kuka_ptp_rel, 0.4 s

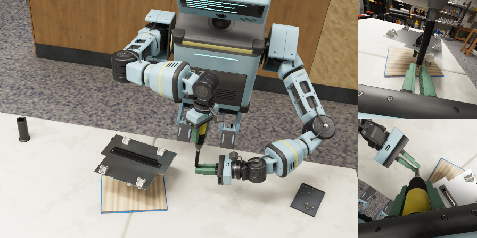R joints 119 13 -85 88 -83 96 21, 485 -8 290, -1 0 -100, 82 -58 -1, 35. L joints 72 36 -73 90 -39 38 -91, 484 3 137, 0 -98 -19, -100 0 0, 9. Torso joints 443. Base. Camera 1718 47 1291, -79 -8 -60, -16 98 7

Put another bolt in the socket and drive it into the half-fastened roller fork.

R: PTP_REL {A1 2.10, A2 2.67, A3 1.52, A4 -2.14, A5 1.56, A6 2.78, A7 -4.30}
R: GRIP(25.3)
L: PTP_REL {A1 2.34, A2 2.54, A3 -2.57, A4 1.52, A5 -0.16, A6 -0.39, A7 6.21}
L: GRIP(9.7)
